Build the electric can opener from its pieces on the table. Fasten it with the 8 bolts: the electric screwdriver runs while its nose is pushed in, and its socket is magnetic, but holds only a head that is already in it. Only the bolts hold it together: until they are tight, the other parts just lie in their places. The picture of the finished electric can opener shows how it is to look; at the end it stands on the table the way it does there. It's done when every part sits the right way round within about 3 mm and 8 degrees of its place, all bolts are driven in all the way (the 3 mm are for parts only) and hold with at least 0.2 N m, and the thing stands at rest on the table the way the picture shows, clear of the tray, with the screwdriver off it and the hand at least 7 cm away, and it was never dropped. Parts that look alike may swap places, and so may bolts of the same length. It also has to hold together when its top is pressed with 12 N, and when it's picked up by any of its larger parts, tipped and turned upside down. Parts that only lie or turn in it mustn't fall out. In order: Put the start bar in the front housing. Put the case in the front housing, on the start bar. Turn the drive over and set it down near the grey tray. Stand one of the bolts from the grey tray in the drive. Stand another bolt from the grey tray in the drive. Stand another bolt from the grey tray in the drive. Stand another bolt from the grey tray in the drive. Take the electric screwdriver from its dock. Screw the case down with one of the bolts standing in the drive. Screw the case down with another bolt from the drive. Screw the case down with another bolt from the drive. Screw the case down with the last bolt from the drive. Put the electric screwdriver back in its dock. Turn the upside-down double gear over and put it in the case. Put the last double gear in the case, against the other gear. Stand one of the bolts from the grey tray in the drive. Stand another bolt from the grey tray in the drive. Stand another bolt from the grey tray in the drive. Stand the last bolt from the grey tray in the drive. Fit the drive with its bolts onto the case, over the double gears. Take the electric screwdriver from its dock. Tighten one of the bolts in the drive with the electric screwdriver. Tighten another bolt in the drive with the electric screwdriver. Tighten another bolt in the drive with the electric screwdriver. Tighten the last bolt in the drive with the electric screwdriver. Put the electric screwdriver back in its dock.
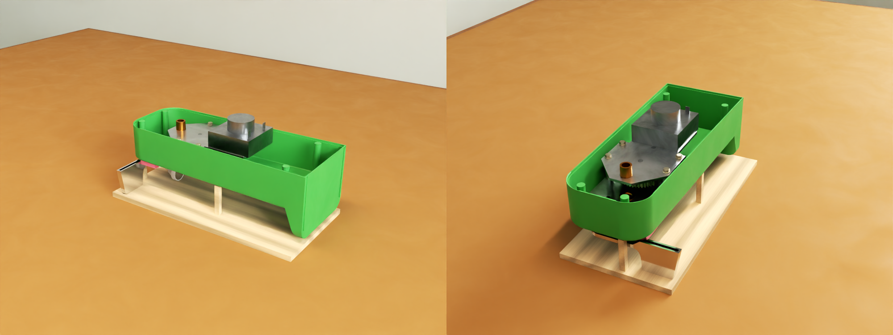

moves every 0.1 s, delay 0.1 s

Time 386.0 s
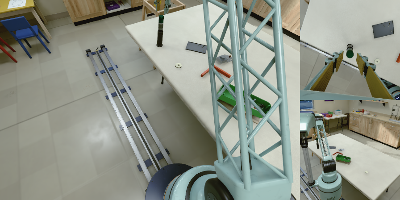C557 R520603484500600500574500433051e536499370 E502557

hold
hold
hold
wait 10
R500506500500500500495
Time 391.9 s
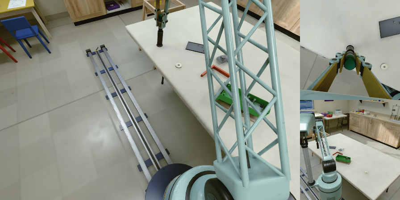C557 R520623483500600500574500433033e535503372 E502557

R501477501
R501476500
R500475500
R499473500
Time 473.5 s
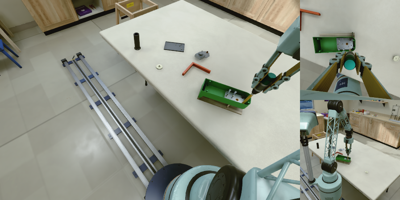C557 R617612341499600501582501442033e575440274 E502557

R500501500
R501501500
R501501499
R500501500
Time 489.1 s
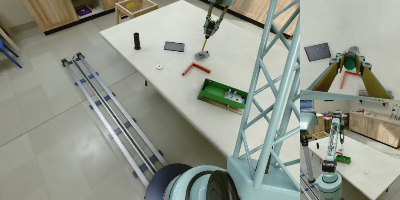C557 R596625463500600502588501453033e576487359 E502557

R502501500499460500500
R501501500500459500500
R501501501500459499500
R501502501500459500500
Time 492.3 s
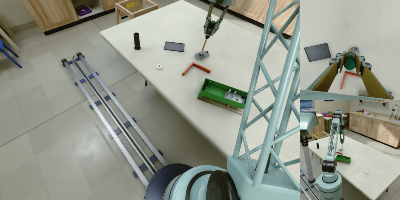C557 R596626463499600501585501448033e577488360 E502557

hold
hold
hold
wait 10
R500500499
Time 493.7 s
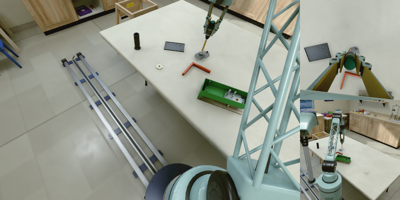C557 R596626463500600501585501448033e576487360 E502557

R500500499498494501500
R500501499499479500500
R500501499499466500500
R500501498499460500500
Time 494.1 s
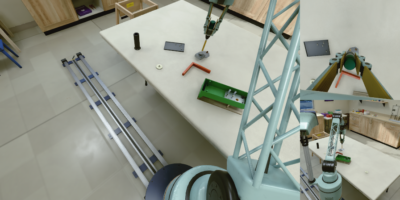C557 R596625463500600501596501472033e577487360 E502557

R501502499499459500500
R501501499499459500500
R501501500499459499500
R500501500499459499500
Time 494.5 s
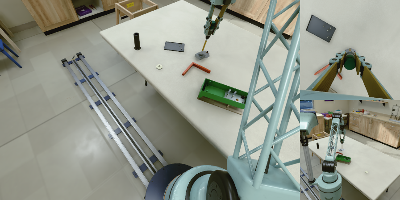C557 R596625463500600501595500531033e576487360 E502557

R499501500499472499500
R500501500499502500500
R501501500499528500500
R501502500500540500500
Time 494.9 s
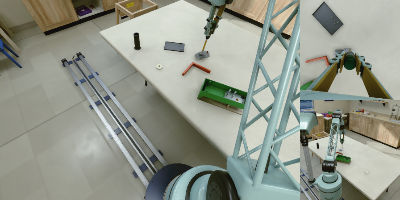C557 R596625463500600500593500536033e576488360 E502557

R500502500500542500500
R499501500499542500500
R498501500499542501500
R499501499499541501500
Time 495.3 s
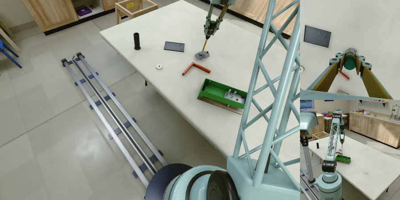C557 R596626463500600500597500477033e576488360 E502557

R499501499500535501500
R499502500499520501500
hold
R499503500
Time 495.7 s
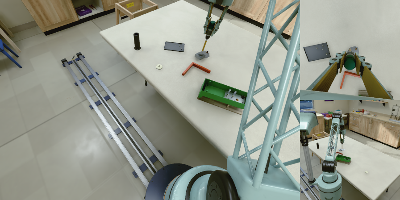C557 R596626463500600500585500447033e576488360 E502557

hold
R499503499
R500503500
R500504500
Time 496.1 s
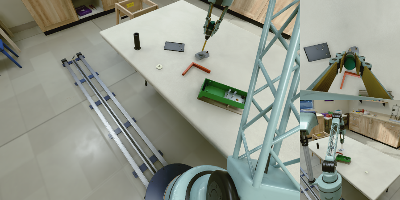C557 R596626463500600501585501448033e576488360 E502557

R500504500499500501500
hold
R499504499
hold
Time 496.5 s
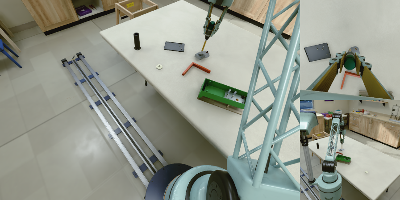C557 R596626463499600501585501447033e577488360 E502557

hold
R500502500
R500501500
R500500499
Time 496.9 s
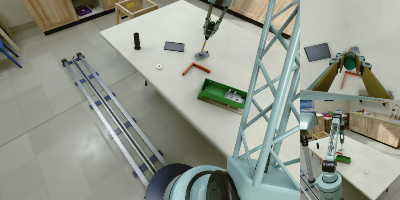C557 R596626463499600501585501447033e576488360 E502557

R500500499
hold
hold
R500501499
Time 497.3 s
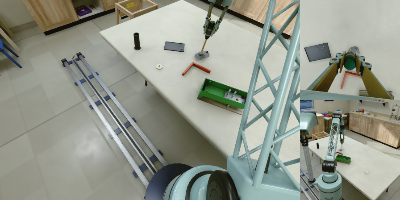C557 R596626463499600501585501447033e576488360 E502557

hold
hold
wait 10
R500500500
R500499500
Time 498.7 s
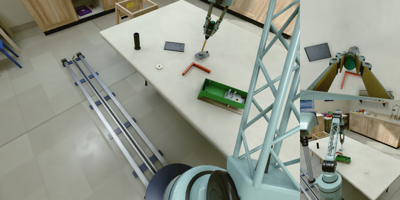C557 R596626463499600501585501447033e576488360 E502557

R500497500
R500495499
R500492499
R500491500
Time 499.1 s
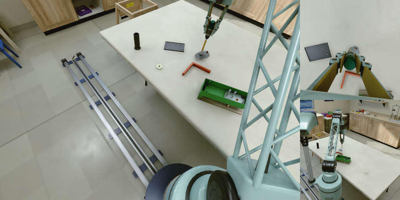C557 R596624463499600501585501448033e576487359 E502557

R500488501
R501486502
R502482503
R502480503
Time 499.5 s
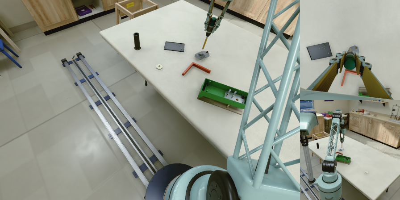C557 R596619464499600500585501448033e576487359 E502557

R502483503
R502488502
R501494502
hold
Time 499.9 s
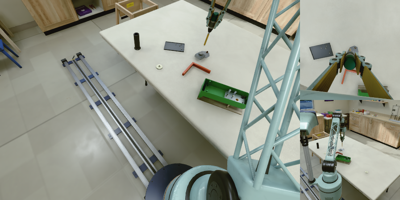C557 R597614465499600500585501448033e577486358 E502557

hold
hold
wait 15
R501499499
R502498493
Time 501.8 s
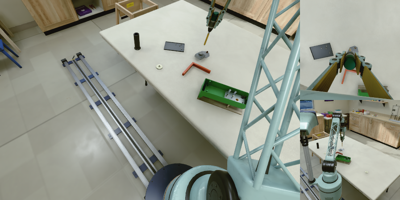C557 R597614465499600500585501448033e577486358 E502557

R504497486
R506495475
R509494464
R510491455
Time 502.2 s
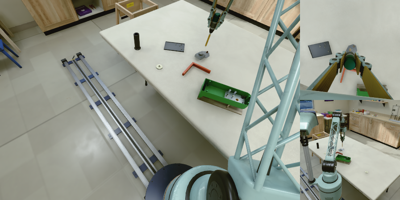C557 R599613457499600500585501448033e577479350 E502557

R510489450
R511489448
R512489447498500500500
R512490450
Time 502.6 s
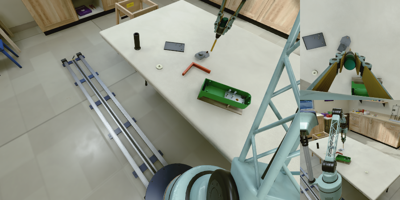C557 R603610437499600502585502448033e578466334 E502557

R512491451
R512491451
R512491450
R513490449
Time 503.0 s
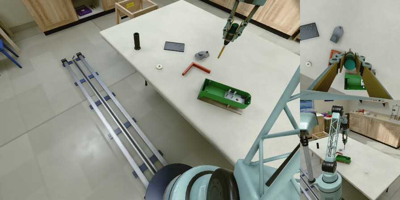C557 R608606417499600502585502448033e579456319 E502557

R513492449
R513492448498500500500
R512492449
R512490448
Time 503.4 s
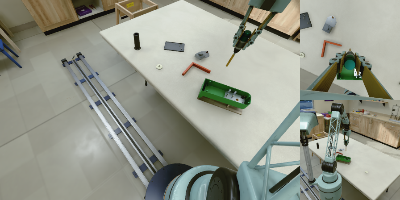C557 R614604395499600503585502448033e579449303 E502557

R512490447498500499500
R512491447
R512493448
R512495450
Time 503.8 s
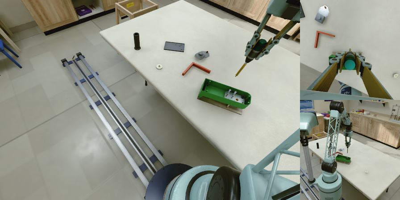C557 R619600374500600503585502448033e577443286 E502557

R512497453
R511500459
R509504467
R506509478
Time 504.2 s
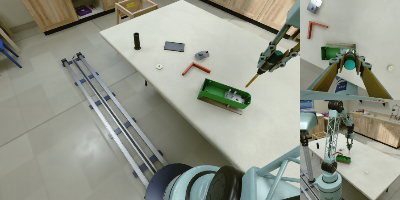C557 R623600355499600503585502448033e575440275 E502557

R504513489
R502517496
R501519498
R500517499
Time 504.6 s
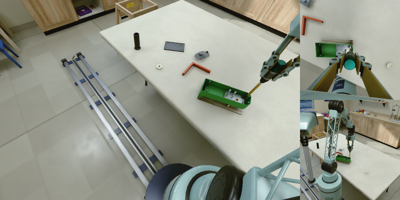C557 R625605350500600501585501448033e577440277 E502557

R500512500
R500505500
hold
R500499499
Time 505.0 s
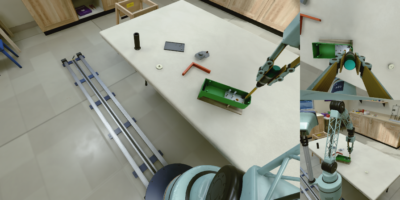C557 R625611350500600501585500448033e579442281 E502557

hold
hold
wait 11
R499501501
R499503501
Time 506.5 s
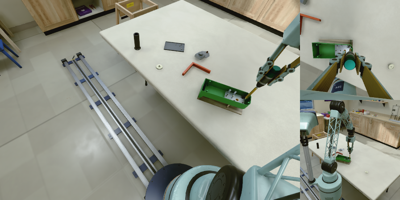C557 R625611350500600501585501448033e579442281 E502557

R500503500
R500502500
R500501500
R500502500
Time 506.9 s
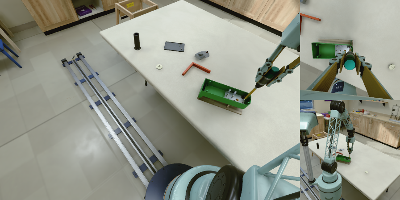C557 R624613350500600501585501448033e580442282 E502557

R500501499
R500501499
R501500501
R501500502
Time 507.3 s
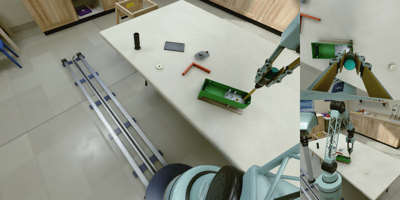C557 R625613350500600501585501448033e580442282 E502557

R499500500
hold
R501500499
R502500501
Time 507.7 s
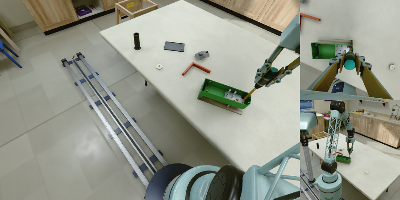C557 R625613350500600501585500448033e580442282 E502557

R500500501
R498499501
R499499499
R501499498
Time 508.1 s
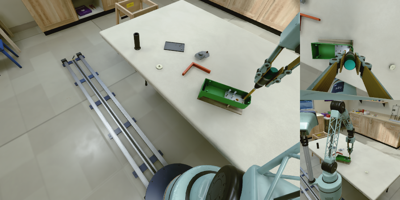C557 R624614350500600501585500448033e580442282 E502557

R501500500
R499500502
R499500501
R500500499
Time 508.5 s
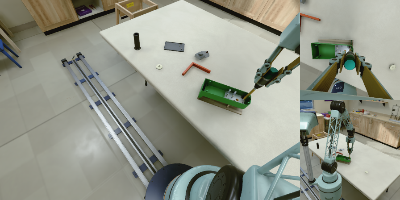C557 R624614351500600500585500448033e580442283 E502557

R500500499
hold
hold
hold
hold
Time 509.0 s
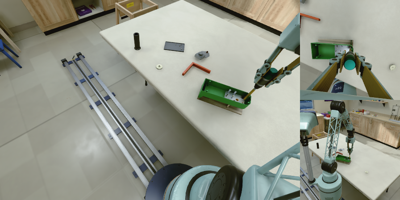C557 R624614350500600501585501448033e580442283 E502557

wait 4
R500500500
R500501500
R500503500
R500503500
R500504500
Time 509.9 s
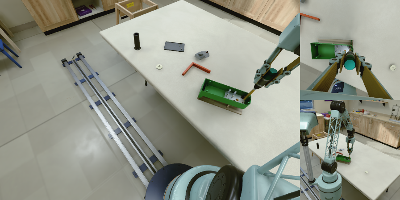C557 R624615350500600501585500448033e581443283 E502557

R500504500
hold
R500503500
R500504500
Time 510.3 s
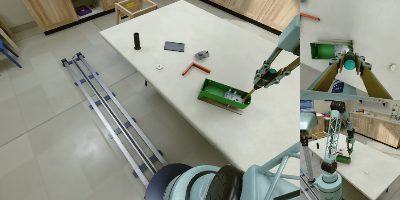C557 R624615350500600501585500448033e581443284 E502557

hold
R500504500
hold
R500504500
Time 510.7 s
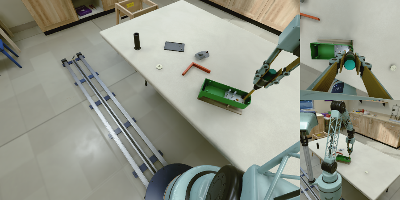C557 R624616350500600501585500448033e581443284 E502557

R500504500
hold
R500504500
hold
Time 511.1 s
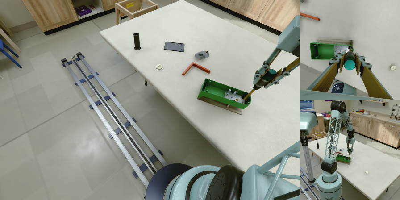C557 R624616351500600501585500448033e581443284 E502557

R500505500
hold
hold
hold
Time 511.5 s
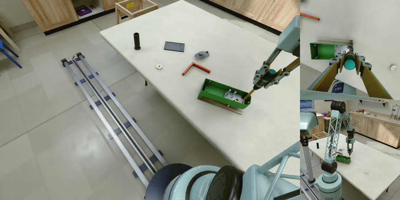C557 R624616351500600501585501448033e582443284 E502557

hold
hold
hold
hold
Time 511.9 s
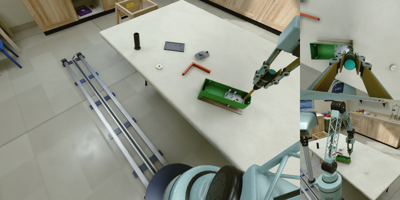C557 R624616351500600501585501448033e582443285 E502557

hold
R500505500
hold
hold
